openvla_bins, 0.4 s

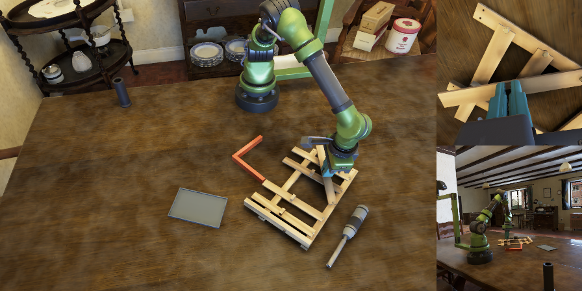R 315 72 859, 4 53 84, 1 85 -53, 7. Camera 1508, -4 -67 -74

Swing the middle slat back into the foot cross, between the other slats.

113 130 127 127 99 96 0
